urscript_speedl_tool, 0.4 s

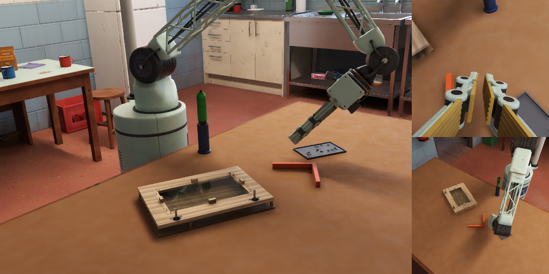R 269 494 1295, -72 69 4, 34 30 89, 11. Base. Camera 574, -2 35 94, 100 5 0

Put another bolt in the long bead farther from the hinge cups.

speedl(in_tool([-0.043, 0.137, -0.073, 0.12, 0.44, -0.50]), a=5)
rq_move(239)
set_base([0.000, 0.000, 0.000])
